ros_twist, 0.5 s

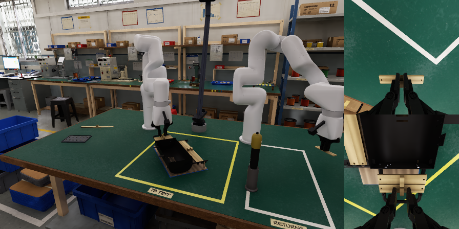R 315 -121 92, 0 1 -100, 65 -76 0, 20. L 176 662 77, 0 0 -100, -81 -59 -1, 7. Camera 1279 343 530, -88 -37 -30, -38 92 -2

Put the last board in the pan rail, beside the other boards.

right_twist: {linear: {x: -0.022, y: -0.112, z: 0.041}, angular: {x: 0.00, y: 0.00, z: 0.00}}
right_gripper: {position: 0.035}
left_twist: {linear: {x: 0.060, y: -0.214, z: 0.058}, angular: {x: 0.00, y: 0.00, z: -0.38}}
left_gripper: {position: 0.000}
